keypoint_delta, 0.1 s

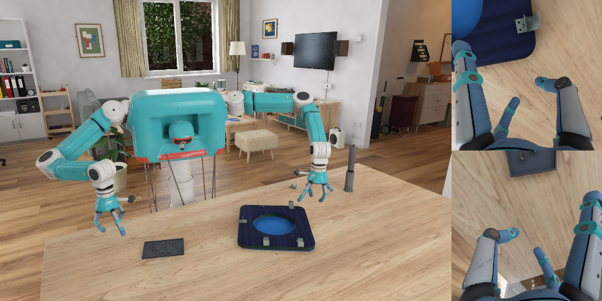R -423 604 967, 0 100 0, -71 0 -71, 37, tips 0 -25 123, 96 0 109, 0 26 123, -94 0 111. L 377 618 1195, -1 100 1, -50 -1 87, 39, tips 0 26 123, 96 0 109, 0 -26 123, -94 0 110. Base. Camera 703, -1 32 95, 100 2 0

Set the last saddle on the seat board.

R545501494498500507500500493t500500500i500500500m500500500r497500497 L494495538489499508509500491t500507500i501500499m500494500r498500498 B500500500
